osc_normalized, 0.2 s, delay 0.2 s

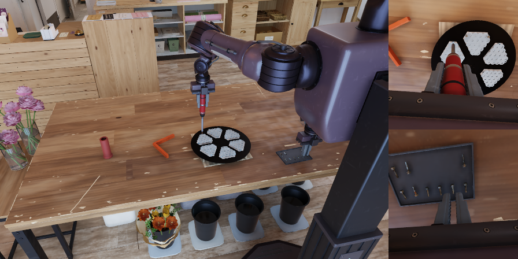R 354 -155 798, 0 0 -100, 4 -100 0, 8. L 607 302 982, 0 0 -100, 0 -100 0, 29. Base. Camera -520 563 1644, 80 -16 -58, -20 -98 -1

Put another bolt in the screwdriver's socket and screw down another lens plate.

[0.002, -0.002, -0.027, 0.000, 0.000, 0.000, 0.84, 0.003, 0.005, -0.012, 0.000, 0.000, 0.000, 0.99, 0.000, 0.000, 0.000]
